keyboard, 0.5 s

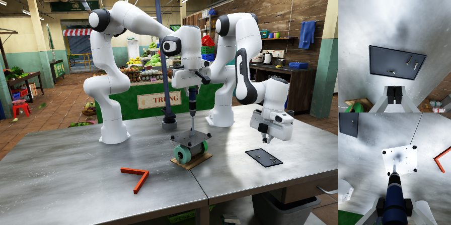R 95 218 949, 1 100 0, -84 1 -54, 31. L 433 450 908, -12 99 -4, 44 2 -90, 3. Camera 541, -1 31 95, 100 5 0

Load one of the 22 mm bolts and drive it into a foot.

R> a1 f1 x31 L> a40 r45 w14 k6 e6 j18 x3
